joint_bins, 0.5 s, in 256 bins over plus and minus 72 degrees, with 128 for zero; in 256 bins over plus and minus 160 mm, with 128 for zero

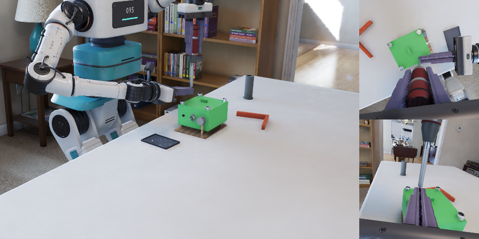R joints 36 56 -65 112 -34 20 -95, 434 -20 147, 29 94 -15, 96 -29 0, 2. L joints 118 8 -98 81 -62 91 -126, 440 -11 296, 0 0 -100, -29 -96 0, 34. Torso joints 334. Camera 1226 -1449 615, -47 81 -34, 86 51 3

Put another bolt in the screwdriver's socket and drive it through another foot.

128 128 128 128 128 128 128 0 128 128 128 128 128 128 128 0 128
